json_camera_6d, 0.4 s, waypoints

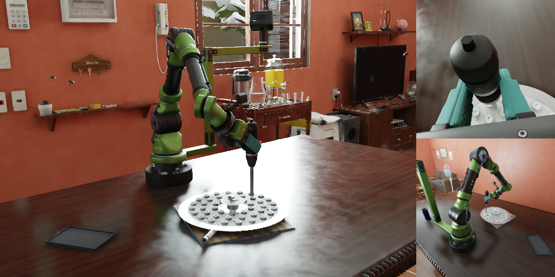R 125 22 1247, 60 48 64, 67 13 -73, 36. Camera 1228, -3 -98 -21
{"arm": {"position": [0.125, 0.022, 1.247], "rotation": [0.430, -0.870, 0.241, 0.671, 0.129, -0.730], "gripper": 0.036}}

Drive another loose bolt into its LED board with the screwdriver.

{"arm": {"position": [0.125, 0.024, 1.247], "rotation": [0.430, -0.870, 0.242, 0.671, 0.129, -0.730], "gripper": 0.027}}
